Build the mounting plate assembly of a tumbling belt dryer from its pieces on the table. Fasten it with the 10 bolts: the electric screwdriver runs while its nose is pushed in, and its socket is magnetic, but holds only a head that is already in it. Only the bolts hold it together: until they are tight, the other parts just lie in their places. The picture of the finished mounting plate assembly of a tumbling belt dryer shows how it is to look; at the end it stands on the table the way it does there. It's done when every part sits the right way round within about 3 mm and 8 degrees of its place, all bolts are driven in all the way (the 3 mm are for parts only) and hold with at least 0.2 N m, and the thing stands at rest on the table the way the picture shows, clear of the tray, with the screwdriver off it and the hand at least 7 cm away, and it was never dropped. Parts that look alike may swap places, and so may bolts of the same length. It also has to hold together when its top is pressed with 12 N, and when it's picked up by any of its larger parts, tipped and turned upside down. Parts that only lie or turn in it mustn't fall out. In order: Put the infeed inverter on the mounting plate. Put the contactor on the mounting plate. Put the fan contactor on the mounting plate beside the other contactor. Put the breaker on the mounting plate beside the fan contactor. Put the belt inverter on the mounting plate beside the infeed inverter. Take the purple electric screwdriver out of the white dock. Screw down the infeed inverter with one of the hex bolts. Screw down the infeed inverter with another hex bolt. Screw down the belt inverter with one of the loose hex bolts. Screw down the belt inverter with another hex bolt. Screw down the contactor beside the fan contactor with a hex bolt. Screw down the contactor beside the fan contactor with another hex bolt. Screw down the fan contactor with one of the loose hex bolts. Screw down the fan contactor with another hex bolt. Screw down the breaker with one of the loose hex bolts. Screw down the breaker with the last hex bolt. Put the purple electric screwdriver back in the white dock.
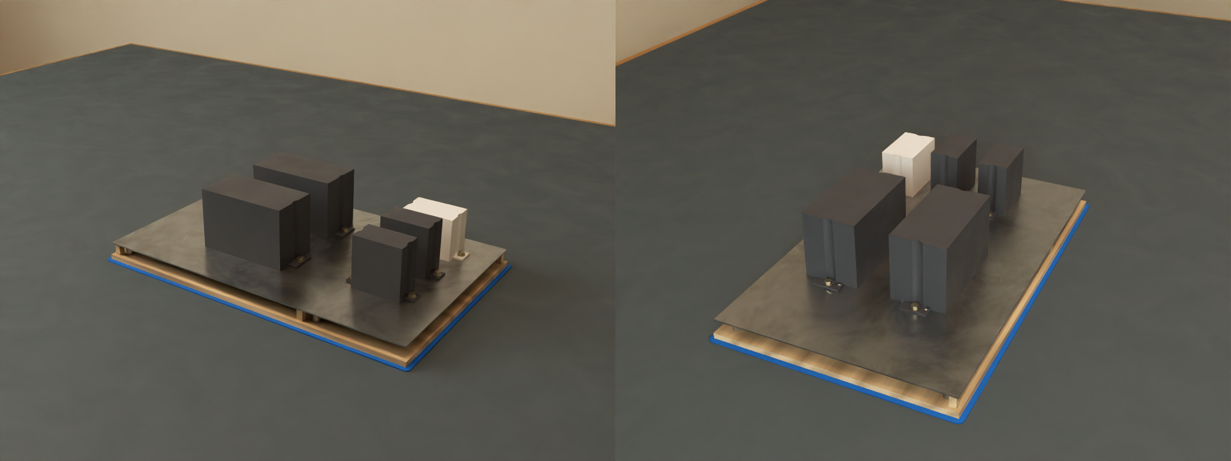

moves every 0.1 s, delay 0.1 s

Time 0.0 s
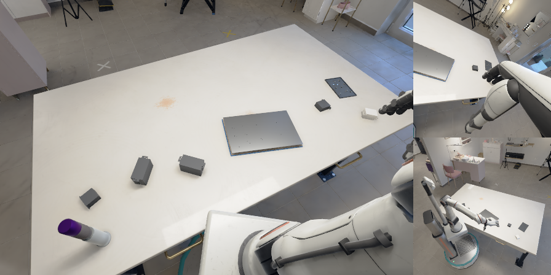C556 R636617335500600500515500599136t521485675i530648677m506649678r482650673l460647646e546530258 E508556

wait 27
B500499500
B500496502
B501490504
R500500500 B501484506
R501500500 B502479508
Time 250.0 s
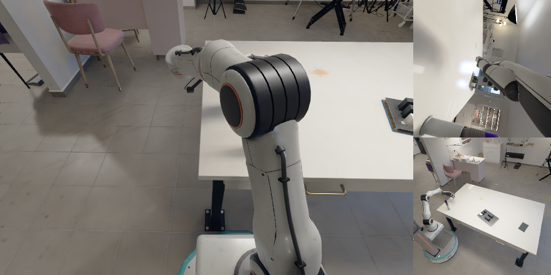C551 R540616389575543450560489580000t591636613i533614649m507619658r481612650l455597630e516550304 E500550

R460503495488495497500
R483503485492497498500
R503500479496500499500
R509500481498501500500
R508500486
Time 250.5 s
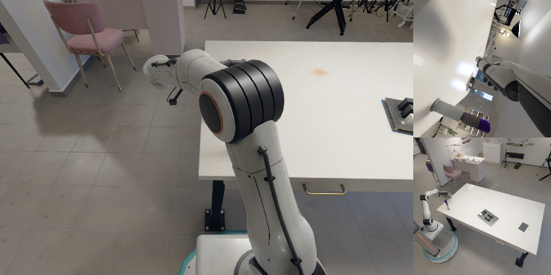C551 R529616383581531449554499584000t591636613i533614649m507619658r481612650l455597630e509553305 E500550

R506499491
R504499495
hold
hold
hold
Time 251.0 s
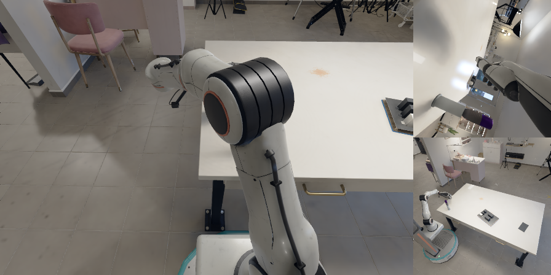C551 R530617380580530449554499584000t591636613i533614649m507619658r481612650l455597630e510550302 E500550

hold
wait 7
R503499496
R506499493
R510499487
R514499481500500501500
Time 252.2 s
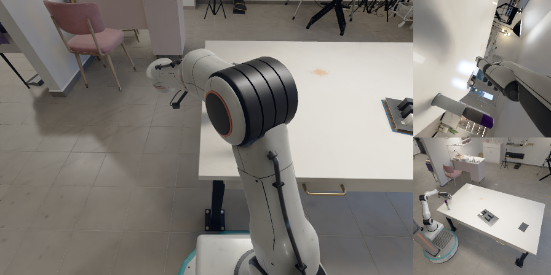C551 R533617377580530449554499584000t591636613i533614649m507619658r481612650l455597630e512549300 E500550

R518499475
R520499473
R520500472
R520500472
R519500474
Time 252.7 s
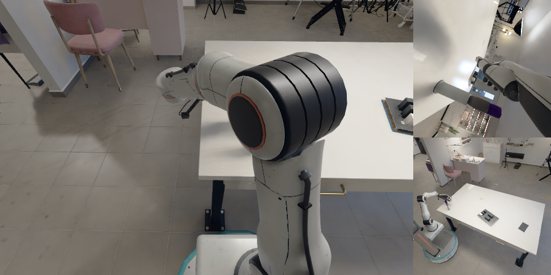C551 R542617365580531449554500584000t591636613i533614649m507619658r481612650l455597630e517543291 E500550

R516499477
R514499478
R515499478
R512499480
R509499482
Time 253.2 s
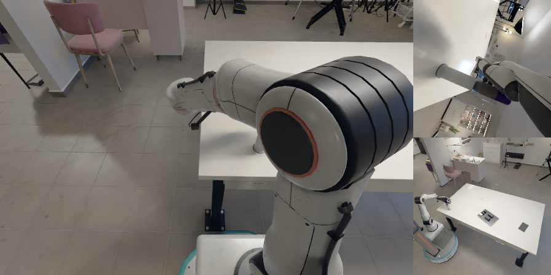C551 R550617352580531449554500584000t591636613i533614649m507619658r481612650l455597630e524538280 E500550

R505499486
R503499488
R501500491
R501500494
hold
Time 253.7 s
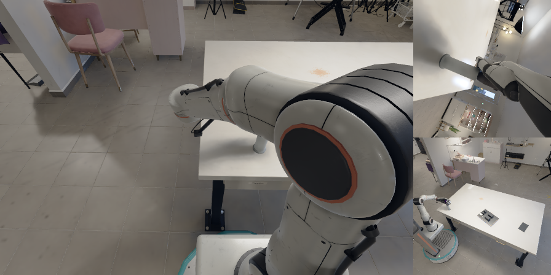C551 R552617346580531449554500584000t591636613i533614649m507619658r481612650l455597630e527536274 E500550

hold
Ri500493497m500492497r500493497l501495497
Ri499482490m500480489r501480489l502485490
Ri499482490m500480489r501481489
Ri499484488m500482487r501483487l502487489
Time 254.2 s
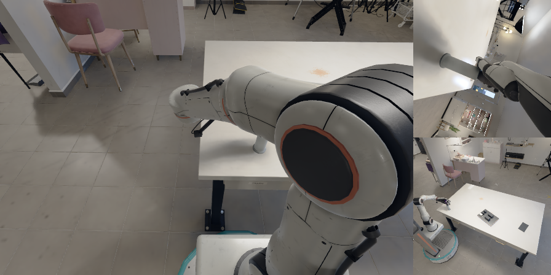C551 R552617346580531449554500584000t591636613i532602642m507605650r482598643l456587623e527536274 E500550

Ri500503502m500484486r500486486l501489488
Rm500486485r500487485l501490488
Rm500488484r500489485l501492487
Rm500491484r501492484l501494487
Rm500500501r500500501l500495487
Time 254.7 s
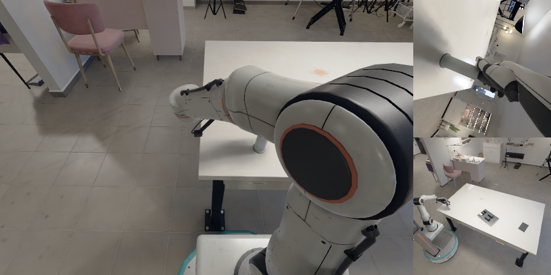C551 R552617346580531448554500584000t591636613i532602643m507583629r483577621l458571604e527536274 E500550

Ri500496498m500499499r500500499l500500499
Rt498501500i500495497m500499499r500499499l500500499
Rt496502499i500495497m500499498r500499498
Rt494503499i500495496m500498497r500499498l500500499
R500499500t493503499i500494496m500498496r500499497l500500499
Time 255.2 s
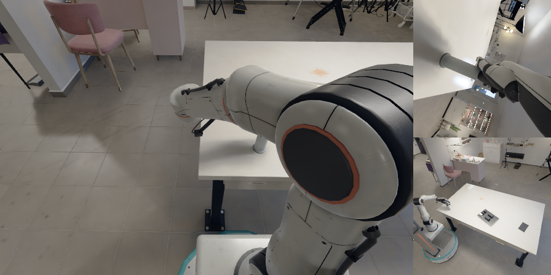C551 R552617345579532448555500584000t589637613i532597640m507580627r483575617l459568597e527536274 E500550

R501499501t493503499i500494496r500498497
R502499501t494503499i500495496m500498497r500499498
R502499501t495502499m500498497r500499498l500500499
R503499501i500497497r500499498
R503499501t498501499m500498497r500499498
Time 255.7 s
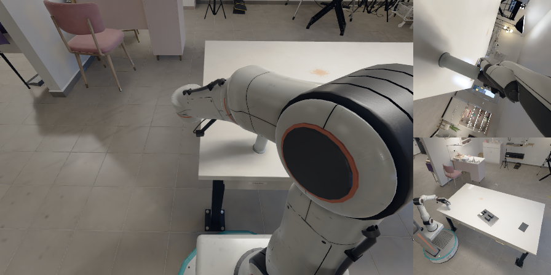C551 R553617346580531448555500584000t579641611i532591636m507577624r483574614l459568596e527536274 E500550

R503499501t498501499i500497498r500499498l500500499
R503499501i500497498m500498497r500499498
R504499501i500497498r500499498
R504499501i500497498m500499497r500499498l500500499
R504499500i500497498m500499497r500499498
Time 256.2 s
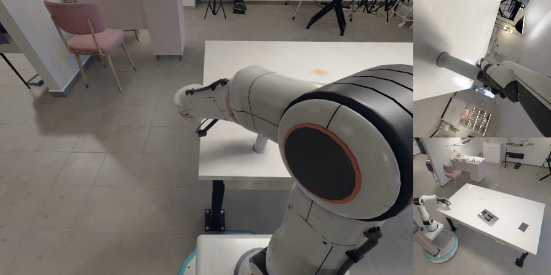C551 R555617346580531448554500584000t577642610i532587633m507574621r483572612l459568595e528536274 E500550

R504499500i500497498m500499497r500499498
Ri500498498m500499497r500499498l500500499
Ri500498498m500499497r500499498
Ri500498497m500499497r500499498
Ri500498497m500499497r500499498l500500499
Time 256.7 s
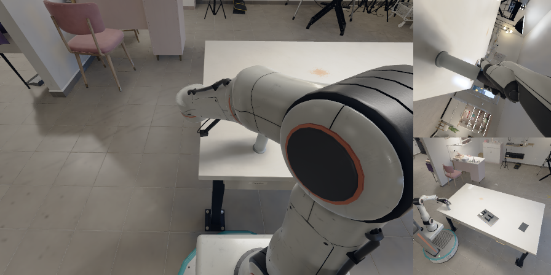C551 R556617346580531448554500584000t577642610i532583631m507571618r483571610l459567594e528536273 E500550

Ri500498497m500499497r500499498
Ri500498497m500499497r500499498
Rm500499497r500499498l500500499
Ri500498497m500499497r500499498
Rm500499497r500499498
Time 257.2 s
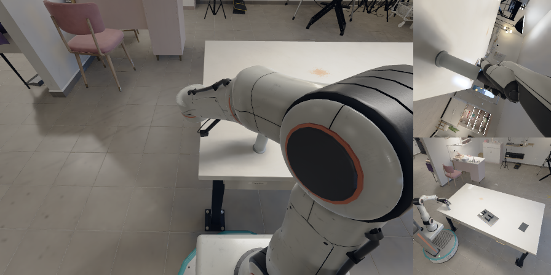C551 R556617346580530448554500584000t577642610i532581628m507569616r483569609l459566593e528536274 E500550

Ri500498497m500499497r500499498l500500499
Rm500499497r500499498
Ri499498497m500499497r500499498
Rm500499497r500499498l499500499
Ri500498497m500499497r500499498
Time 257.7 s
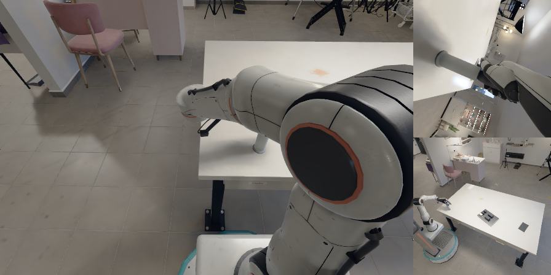C551 R557617346580530448554500584000t577642610i531580627m507568615r483568607l459566591e528536274 E500550

Rm500499497r500499498l500500499
Ri500498497m500499497r500499498
Rm500499497r500499498l500500499
Ri500498497m500499497
Rm500499497r500499498l500500499
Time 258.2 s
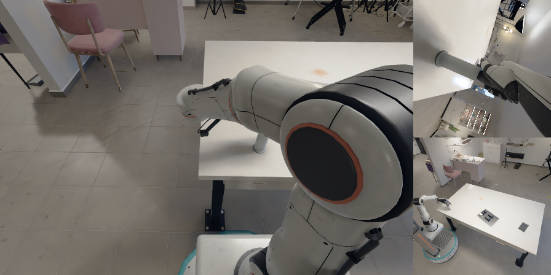C551 R557617346580530448554500584000t577642610i531578626m507566613r483566606l459565590e528536274 E500550

Ri500498497m500499497
Rm500499497r500499498l500500499
Rm500499497
Ri501498497m500499497r500499498l500500499
Rm500499497
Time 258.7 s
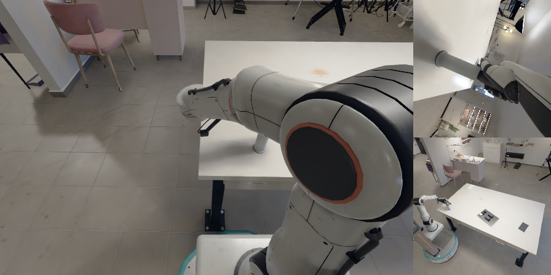C551 R557617346580530448555500584000t577642610i531577626m508564612r483565605l459564589e528536274 E500550

Ri500498497r500499498l500500499
R498497500m500499497
R499494500t502499501m500499497r500500498l500500499
R499492501t506498502i499498497m500499497r500500498
R499489501t509496502m500499497l500500499
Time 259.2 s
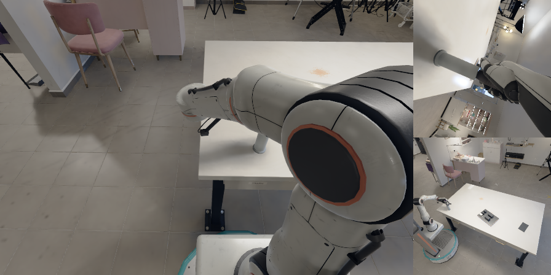C551 R557616346580530448555500584000t578642610i532575625m507563610r483564604l459564588e528536273 E500550

R500488500t511495502m500499497r500500498
R501488500t509495502i500498497m500499497l500500499
R501488499m500499497r500500498
R501484499i500498497m500499497
R501479500m500499497r500500498l500500499
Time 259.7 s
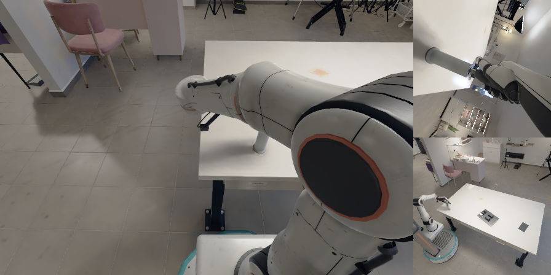C551 R557610346580530448554500584000t590636613i531573623m507561609r483564603l459563587e530535270 E500550

R501475500i500498497m500499497
R501475500m500499497r500500498
R501474500m500499497l500500499
R501474500i500498497m500499497r500500498
R501473500m500499497
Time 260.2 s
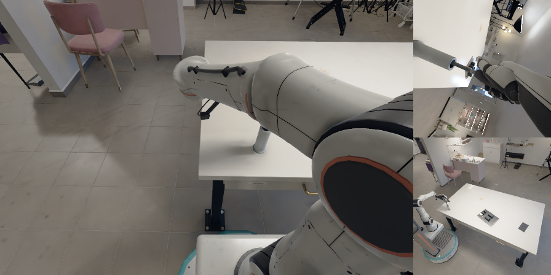C551 R557597347580531448554500584000t591636613i531571622m508560607r483563602l459562586e532535265 E500550

R501474499m500499497r500500498l500500499
R501476500i500498497m500499497r500500498
R501478500m500499497
R501484500m500500497r500500498l500500499
R501489500i500498497m500500497
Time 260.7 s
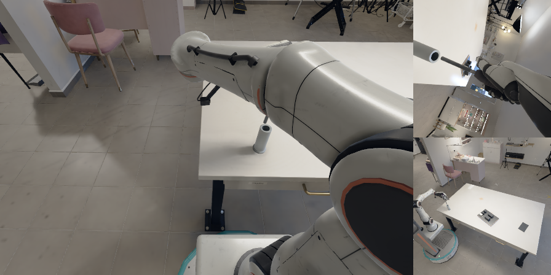C551 R557584347580531449554500584000t591636613i531570621m508558605r483562601l459562585e534535261 E500550

R500494499m500500497r500500498
Rl500500499
Rm500500497r500500498
R501499500
R501499500501500501500i500498497m500500497r500500498l500500499
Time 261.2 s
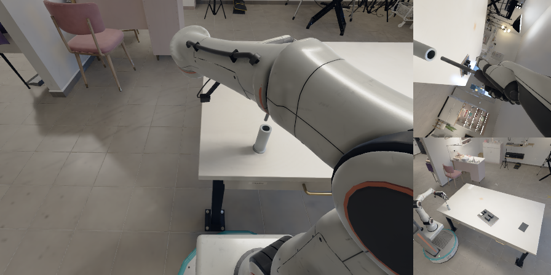C551 R557582347580531448554500584000t591636613i531569620m508557604r484561601l459561584e535535261 E500550

hold
Rm500500497r500500498
Rm500500497l500500499
Ri500498497r500500498
Rm500500497
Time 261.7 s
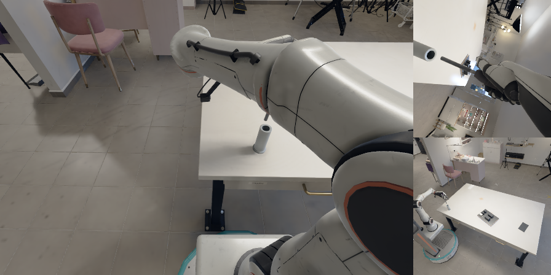C551 R558582347580531449554500584000t591636613i531568620m508557603r484561600l459561583e535535261 E500550

Rr500500497l500500499
Ri500498497m500500497
hold
Ri500499497m500500497r500500497l500500499
Ri500499496m500500497
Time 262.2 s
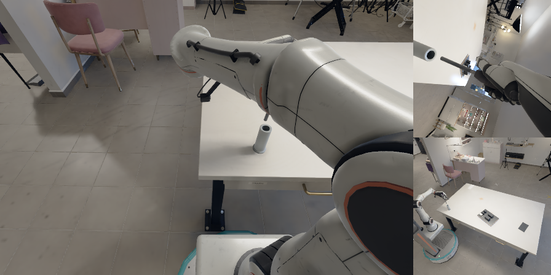C551 R557582347580531449554500584000t591636613i531566619m508556602r484560599l459560583e535535261 E500550

hold
Rm500500497l500500499
Ri500499497m500500496r499500497
hold
Ri500499497l500500499
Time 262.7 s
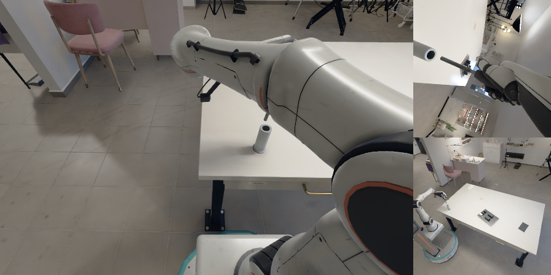C551 R557582347580531449554500584000t591636613i531566618m508555600r483559598l459559582e535535261 E500550

Rm500500497
Rm500500497
Ri500499497r500500497l500500499
Rm500500497
Rm500500497
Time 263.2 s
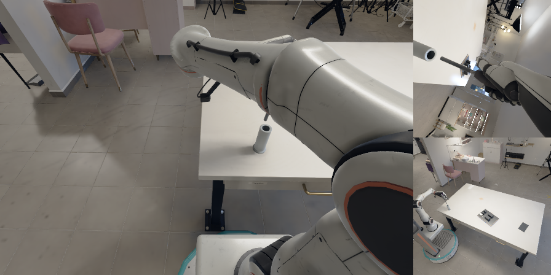C551 R557582347580531449554500584000t591636613i531565618m508554599r483558597l459559581e535535261 E500550

Ri500499496l500500499
Rm500500497r500500497
Rm500500497
Ri500499496l500500499
Rm500500497
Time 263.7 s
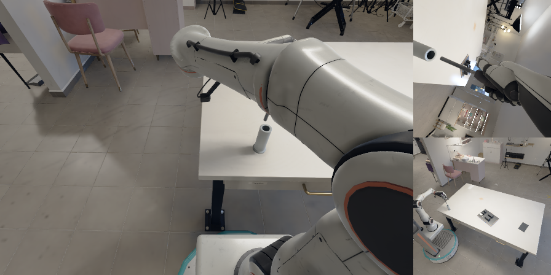C551 R557582347580531449554500584000t591636613i531564617m508553597r483557597l459559580e535535261 E500550

Rm500500497
Ri500499496r500500497l500500499
Rm500500497
hold
Rm500502499r500501499l500501501
